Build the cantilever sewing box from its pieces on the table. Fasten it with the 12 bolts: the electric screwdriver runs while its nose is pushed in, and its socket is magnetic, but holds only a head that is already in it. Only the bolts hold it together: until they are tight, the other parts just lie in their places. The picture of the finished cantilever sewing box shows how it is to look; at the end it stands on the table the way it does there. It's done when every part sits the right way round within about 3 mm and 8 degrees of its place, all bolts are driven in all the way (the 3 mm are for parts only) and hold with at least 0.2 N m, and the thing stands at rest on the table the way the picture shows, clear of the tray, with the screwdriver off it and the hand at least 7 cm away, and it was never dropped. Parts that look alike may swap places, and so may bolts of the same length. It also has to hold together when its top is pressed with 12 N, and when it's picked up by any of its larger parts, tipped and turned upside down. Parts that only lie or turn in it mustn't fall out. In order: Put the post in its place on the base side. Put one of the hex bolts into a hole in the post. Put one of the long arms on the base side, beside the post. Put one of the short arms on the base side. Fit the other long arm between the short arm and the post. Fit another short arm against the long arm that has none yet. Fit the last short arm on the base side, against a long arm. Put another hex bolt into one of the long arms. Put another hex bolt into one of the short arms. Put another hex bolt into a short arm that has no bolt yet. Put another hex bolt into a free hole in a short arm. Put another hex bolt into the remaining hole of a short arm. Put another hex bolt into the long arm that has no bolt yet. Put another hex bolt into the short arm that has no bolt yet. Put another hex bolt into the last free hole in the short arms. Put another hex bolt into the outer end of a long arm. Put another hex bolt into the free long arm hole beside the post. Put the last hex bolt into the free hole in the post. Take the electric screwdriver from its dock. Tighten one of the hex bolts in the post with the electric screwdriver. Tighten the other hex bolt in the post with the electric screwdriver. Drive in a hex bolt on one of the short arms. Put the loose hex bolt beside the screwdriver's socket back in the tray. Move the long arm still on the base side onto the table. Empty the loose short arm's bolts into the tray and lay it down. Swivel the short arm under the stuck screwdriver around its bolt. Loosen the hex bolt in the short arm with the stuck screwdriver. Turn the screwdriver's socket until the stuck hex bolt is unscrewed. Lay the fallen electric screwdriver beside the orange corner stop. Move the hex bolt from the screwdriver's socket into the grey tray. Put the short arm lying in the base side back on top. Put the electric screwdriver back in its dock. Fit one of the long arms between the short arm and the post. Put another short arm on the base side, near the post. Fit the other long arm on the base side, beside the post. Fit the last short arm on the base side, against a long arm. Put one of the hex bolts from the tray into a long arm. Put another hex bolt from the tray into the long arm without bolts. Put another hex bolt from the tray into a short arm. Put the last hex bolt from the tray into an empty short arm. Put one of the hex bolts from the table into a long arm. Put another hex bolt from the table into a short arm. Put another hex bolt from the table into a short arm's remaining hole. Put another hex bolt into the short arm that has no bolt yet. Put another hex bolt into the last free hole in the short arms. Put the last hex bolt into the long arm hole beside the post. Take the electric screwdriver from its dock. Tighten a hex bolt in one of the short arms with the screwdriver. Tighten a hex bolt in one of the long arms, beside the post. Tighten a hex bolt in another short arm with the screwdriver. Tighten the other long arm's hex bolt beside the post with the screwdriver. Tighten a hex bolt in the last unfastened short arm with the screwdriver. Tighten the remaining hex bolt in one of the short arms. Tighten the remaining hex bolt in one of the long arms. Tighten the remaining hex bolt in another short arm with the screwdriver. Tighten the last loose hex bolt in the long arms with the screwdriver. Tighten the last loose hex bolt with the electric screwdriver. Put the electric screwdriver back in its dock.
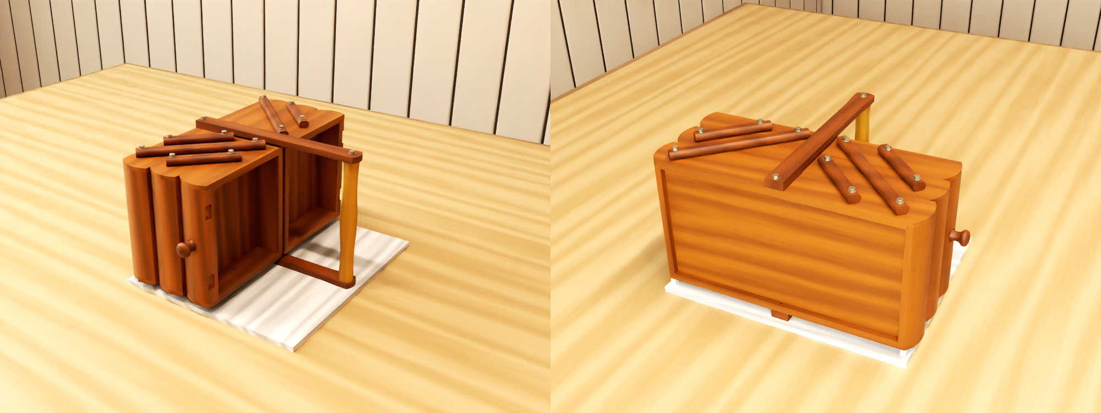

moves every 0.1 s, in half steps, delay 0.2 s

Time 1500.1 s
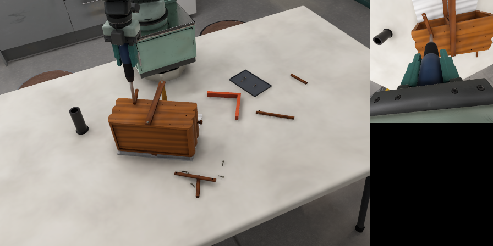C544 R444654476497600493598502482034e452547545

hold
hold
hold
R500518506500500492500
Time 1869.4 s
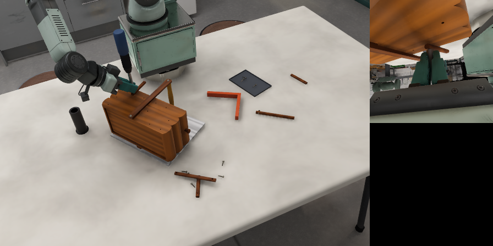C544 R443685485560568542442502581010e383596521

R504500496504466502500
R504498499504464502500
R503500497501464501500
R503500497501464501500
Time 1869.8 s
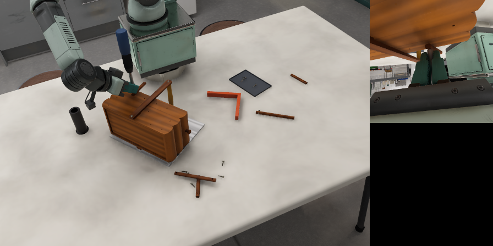C544 R443685485546568557422501562010e388599513

R503500497501462501500
R504500496501464501500
R504500496501464501500
R504500496500464503500
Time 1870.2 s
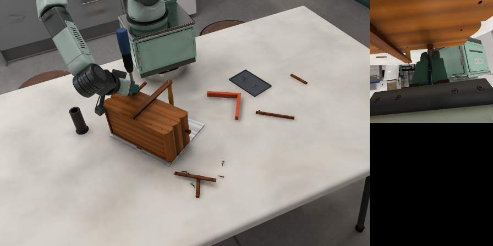C544 R443685485528568568407502537010e394601506

R504498496499468501500
hold
R503498497501496501515
R503498497501500501512
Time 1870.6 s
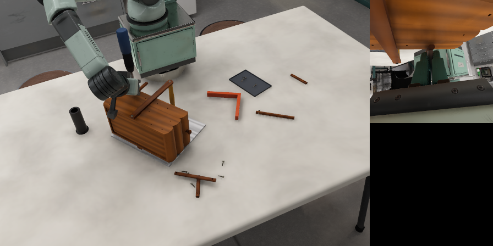C544 R443685485513568572401501517010e399601501

hold
hold
R500500500500504500500
R500500500500518500500
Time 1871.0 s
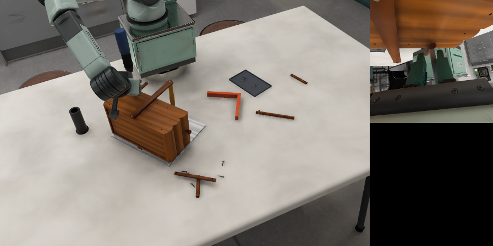C544 R443685485512568573401500516022e400602501

R499500501500532500500
R499500501500538500500
R500500500500538500500
R500500500500538500500
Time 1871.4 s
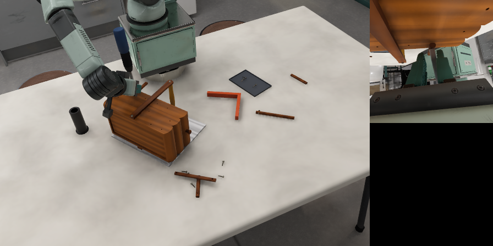C544 R443685485526568569407500536022e395601505

R500500500500536500500
R500500500500536500500
R500500500500538500500
R500500500500538500500
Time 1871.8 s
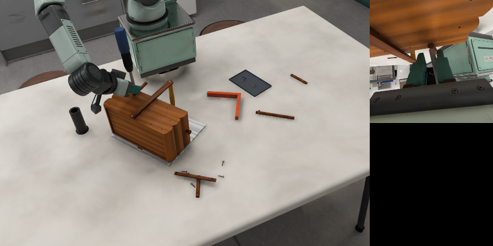C544 R443685485544568559420500560022e390599511

R501500499499538499500
R501500499499536499500
R499500499500536500500
R499498499500538500500
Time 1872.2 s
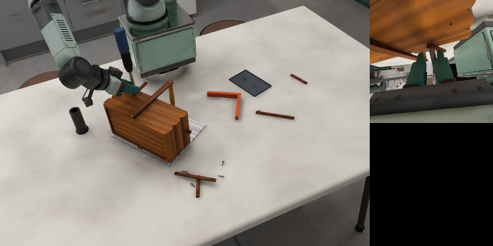C544 R444685484559568544440500580022e384596519

R500498500500536500500
R500500500500536500500
R500500500500538500500
R500500500500538500500
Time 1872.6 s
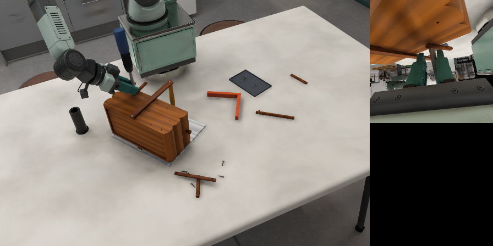C544 R443685484569568525466500594022e380593528

R500500500500538500500
R500500500500536500500
R500500500499536501500
R500500500500538500500
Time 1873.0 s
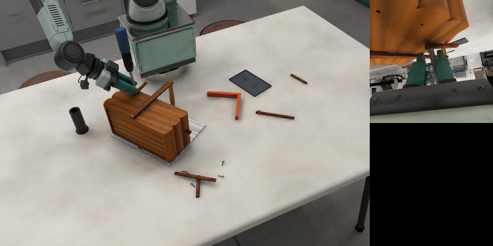C544 R443685484573568505493500600022e378590536

R500500500499538499500
R500500500500538500500
R500500500500536500500
R499498499500536500500
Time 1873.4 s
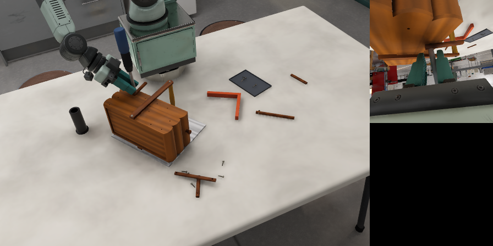C544 R443685484572568484522500598022e375587545

R500500500500536500500
R500500500500536500500
R500500500500532500500
R499500501500518500500
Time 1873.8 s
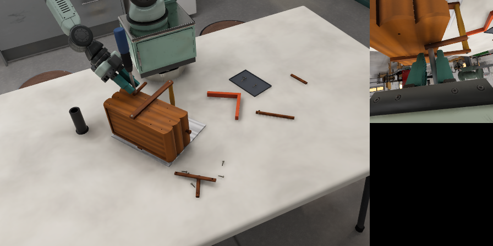C544 R443685484564568465548500588022e373587553

hold
hold
hold
hold
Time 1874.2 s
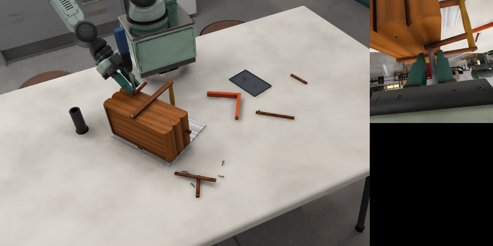C544 R443685484561568460555500583022e373588555

hold
hold
hold
hold
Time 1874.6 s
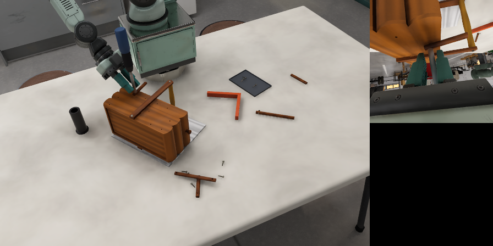C544 R443685484561568460555500584022e373588555

hold
hold
hold
hold
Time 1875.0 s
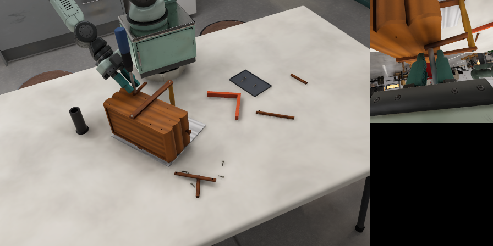C544 R443685484561568460555500584022e373588555

hold
hold
hold
R499500501
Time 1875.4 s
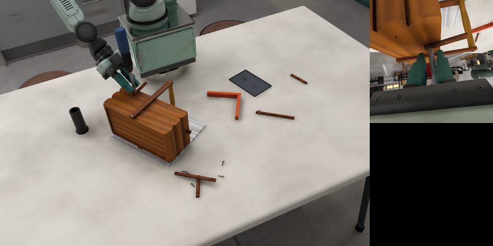C544 R443685484561568460555500584022e373588555

R496500504
hold
hold
hold
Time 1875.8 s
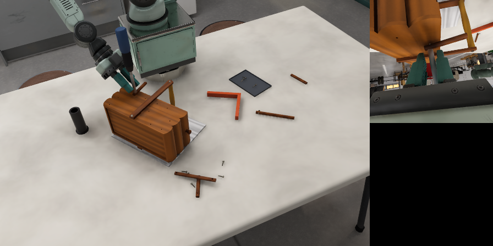C544 R443685485561568460555500584022e373588556

hold
hold
hold
hold
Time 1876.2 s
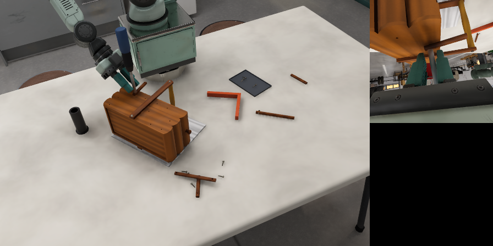C544 R443685485561568460555500584022e373588556

R500500500500500500478
hold
hold
hold
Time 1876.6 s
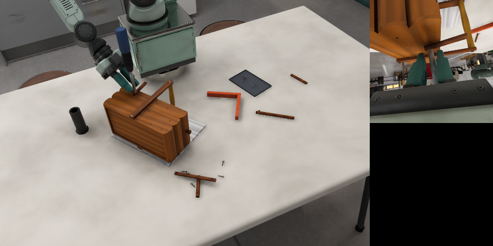C544 R443685485561568460555500584019e373588556

hold
hold
R499500501501496499500
R500500500501482499500
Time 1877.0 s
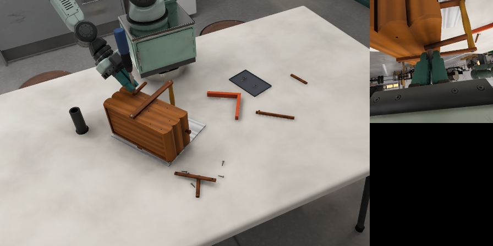C544 R443685485561568459555501584010e372588556

R499500499501468499500
R499500499504462499500
R499500499503464500500
R499500499503464500500
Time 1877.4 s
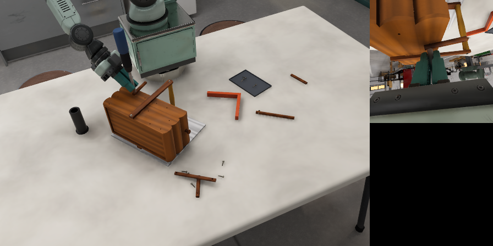C544 R443685485568568472537501593010e374588551

R499500499504464499500
R500502497503464500500
R500502497503464500500
R499500496503464500500
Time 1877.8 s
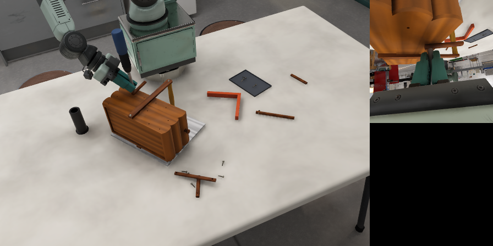C544 R443685485573568492509501600010e376588543

R500500497503462500500
R500502497503462500500
R502502496503464500500
R502502496503464500500
